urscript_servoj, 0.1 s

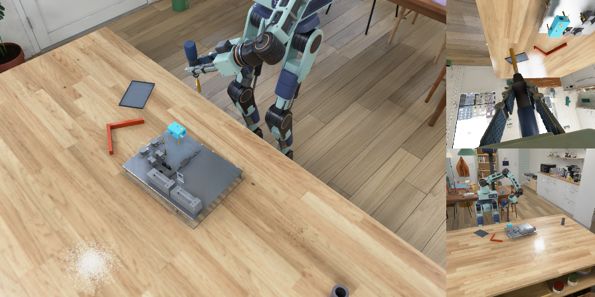R joints -60 64 -40 76 -22 70 109, 575 132 1018, 24 -82 -52, 92 36 -14, 29. Torso joints 429. Base. Camera 1198 906 1765, -45 -47 -75, -72 69 0
servoj([-1.0499, 1.1151, -0.6988, 1.3198, -0.3773, 1.2157, 1.9024])
rq_move(201)
set_torso([0.429])
set_base([0.000, 0.000, 0.0000])

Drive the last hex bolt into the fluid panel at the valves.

servoj([-0.9821, 1.0752, -0.6281, 1.3268, -0.3838, 1.2187, 1.6968])
rq_move(255)
